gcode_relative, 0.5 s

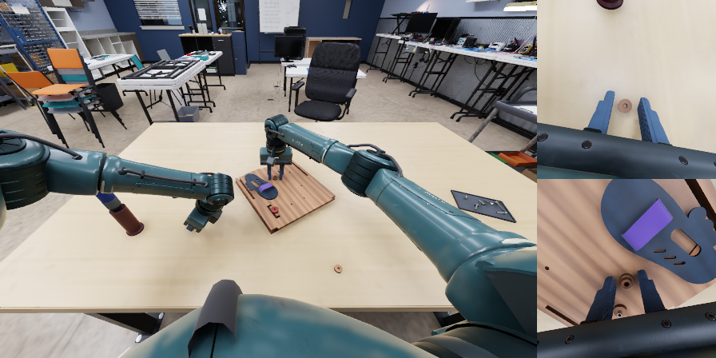R 620 -153 33, 0 0 -100, 20 98 0, 32. L 477 138 23, 26 51 -82, 89 -45 0, 34. Base. Head -12 42. Camera 111 -18 490, 73 -16 -67, -21 -98 0

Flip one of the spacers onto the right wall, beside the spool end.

T2 G91 G1 X-1.0 Y0.2 Z-5.0 A0.0 B0.0 C0.0 S0.0
